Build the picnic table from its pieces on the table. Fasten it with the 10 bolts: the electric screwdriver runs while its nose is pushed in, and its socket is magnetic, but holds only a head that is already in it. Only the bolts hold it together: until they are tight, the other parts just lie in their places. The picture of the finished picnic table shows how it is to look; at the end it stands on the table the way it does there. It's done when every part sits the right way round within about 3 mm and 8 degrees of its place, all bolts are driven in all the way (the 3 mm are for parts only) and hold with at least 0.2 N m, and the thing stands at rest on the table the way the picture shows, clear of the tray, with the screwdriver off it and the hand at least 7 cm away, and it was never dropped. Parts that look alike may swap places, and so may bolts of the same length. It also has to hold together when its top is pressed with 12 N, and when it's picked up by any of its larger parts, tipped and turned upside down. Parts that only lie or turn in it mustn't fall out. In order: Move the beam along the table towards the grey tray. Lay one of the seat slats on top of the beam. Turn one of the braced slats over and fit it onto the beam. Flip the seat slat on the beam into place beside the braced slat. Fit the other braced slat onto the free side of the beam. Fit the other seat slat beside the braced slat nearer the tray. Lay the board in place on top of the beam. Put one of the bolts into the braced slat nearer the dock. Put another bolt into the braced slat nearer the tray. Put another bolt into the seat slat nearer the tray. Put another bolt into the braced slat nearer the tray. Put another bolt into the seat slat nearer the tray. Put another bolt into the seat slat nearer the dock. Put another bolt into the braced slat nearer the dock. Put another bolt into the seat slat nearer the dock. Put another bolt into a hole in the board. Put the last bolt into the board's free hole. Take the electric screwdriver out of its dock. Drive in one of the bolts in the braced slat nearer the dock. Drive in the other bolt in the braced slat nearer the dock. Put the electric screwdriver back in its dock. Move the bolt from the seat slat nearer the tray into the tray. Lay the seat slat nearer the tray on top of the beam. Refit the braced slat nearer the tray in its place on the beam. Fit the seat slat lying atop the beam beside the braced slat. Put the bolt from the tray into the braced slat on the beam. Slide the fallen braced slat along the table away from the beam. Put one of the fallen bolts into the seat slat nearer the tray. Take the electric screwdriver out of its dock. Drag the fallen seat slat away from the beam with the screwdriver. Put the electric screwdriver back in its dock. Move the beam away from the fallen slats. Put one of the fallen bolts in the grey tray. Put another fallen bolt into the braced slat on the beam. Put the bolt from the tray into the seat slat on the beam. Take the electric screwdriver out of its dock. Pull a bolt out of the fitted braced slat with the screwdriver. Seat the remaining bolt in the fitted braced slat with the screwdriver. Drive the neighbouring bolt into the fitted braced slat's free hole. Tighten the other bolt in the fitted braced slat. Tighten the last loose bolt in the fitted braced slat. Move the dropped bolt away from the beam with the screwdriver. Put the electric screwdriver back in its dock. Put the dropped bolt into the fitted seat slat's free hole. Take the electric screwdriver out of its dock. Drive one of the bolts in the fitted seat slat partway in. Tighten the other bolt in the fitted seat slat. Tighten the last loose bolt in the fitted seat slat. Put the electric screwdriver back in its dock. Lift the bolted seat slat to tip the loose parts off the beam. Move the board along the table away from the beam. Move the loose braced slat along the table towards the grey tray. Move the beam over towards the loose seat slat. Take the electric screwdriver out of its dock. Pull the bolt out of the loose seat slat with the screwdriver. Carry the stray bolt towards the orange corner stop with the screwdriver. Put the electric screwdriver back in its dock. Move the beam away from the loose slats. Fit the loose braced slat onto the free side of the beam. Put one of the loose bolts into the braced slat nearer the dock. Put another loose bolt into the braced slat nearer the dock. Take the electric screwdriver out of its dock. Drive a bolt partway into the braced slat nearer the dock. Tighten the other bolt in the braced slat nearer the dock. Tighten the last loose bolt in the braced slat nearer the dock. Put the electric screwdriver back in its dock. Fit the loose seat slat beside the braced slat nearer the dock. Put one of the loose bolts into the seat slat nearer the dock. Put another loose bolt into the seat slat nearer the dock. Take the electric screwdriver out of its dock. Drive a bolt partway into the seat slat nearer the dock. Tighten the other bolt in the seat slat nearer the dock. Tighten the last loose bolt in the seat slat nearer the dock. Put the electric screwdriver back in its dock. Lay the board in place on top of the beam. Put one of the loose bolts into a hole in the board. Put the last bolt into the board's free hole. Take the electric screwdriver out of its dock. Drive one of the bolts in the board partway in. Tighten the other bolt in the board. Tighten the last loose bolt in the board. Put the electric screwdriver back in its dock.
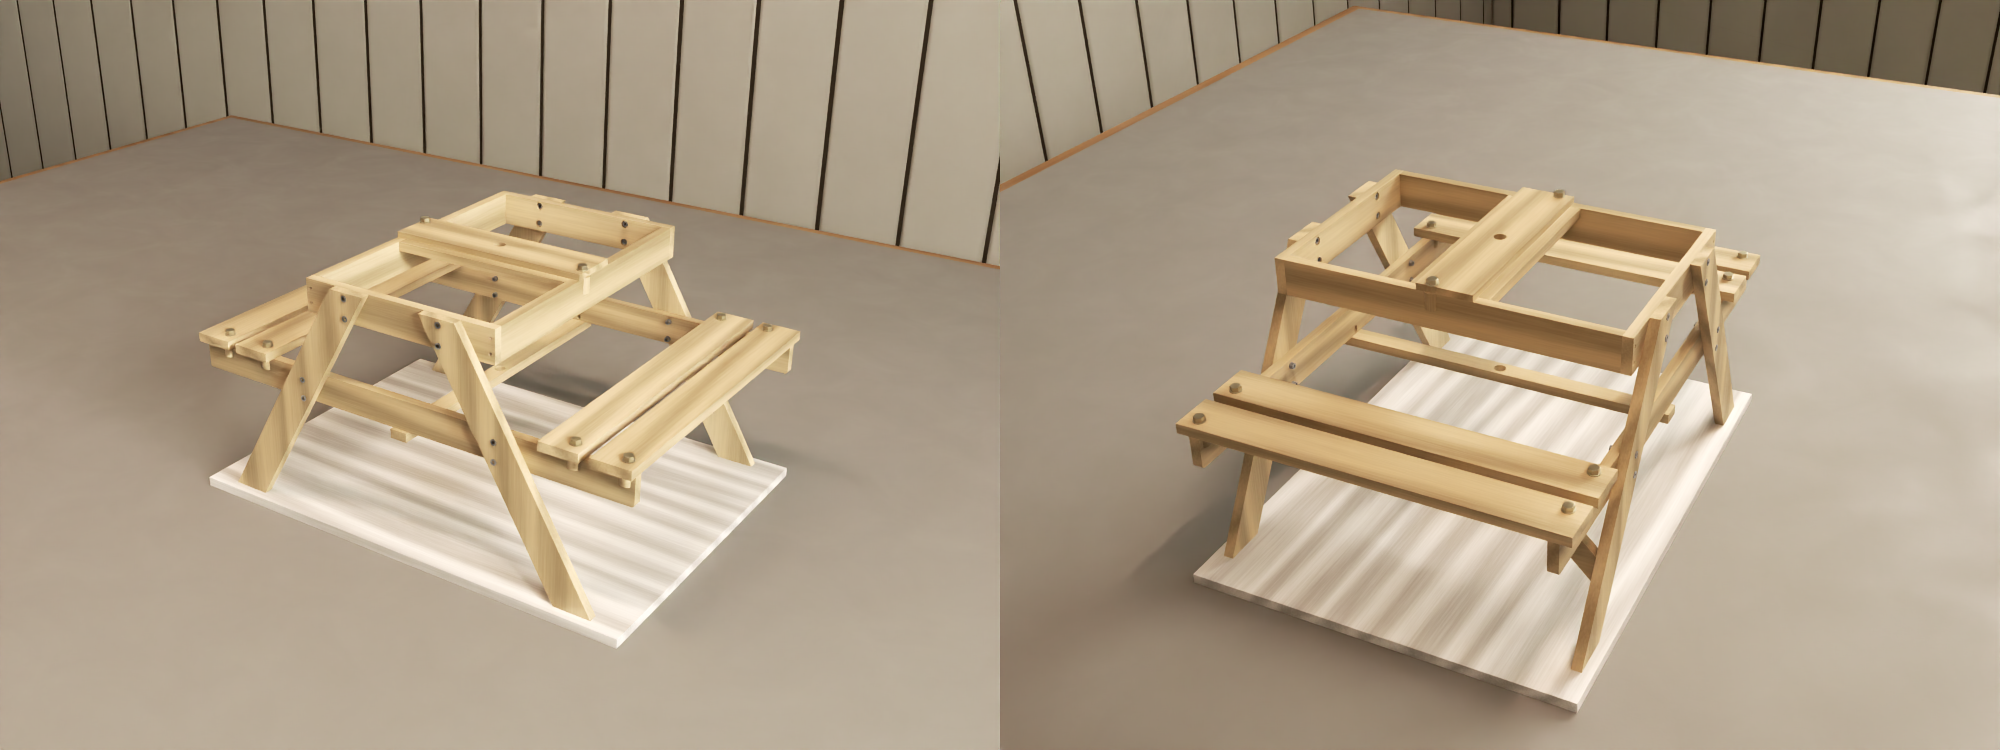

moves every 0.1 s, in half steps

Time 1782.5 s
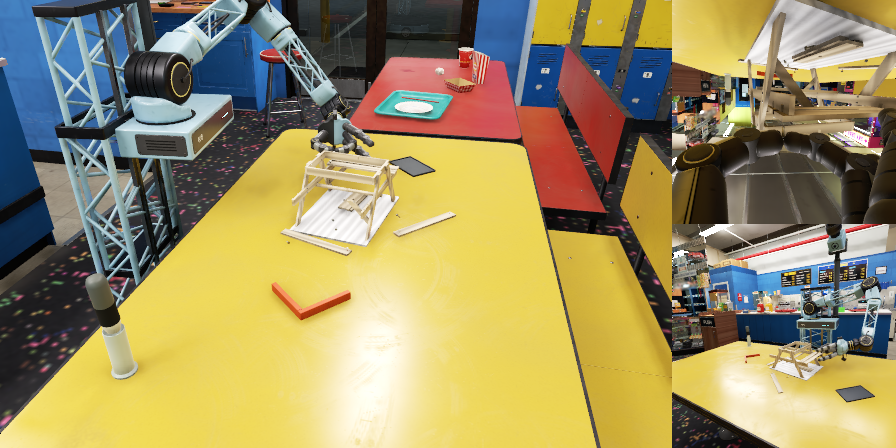C530 R496647630499519402600501499000t500487657i530610668m500510660r470611668e423546716

R498508499
hold
hold
hold
hold
hold
hold
hold
hold
hold
R500500500
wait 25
R503502499
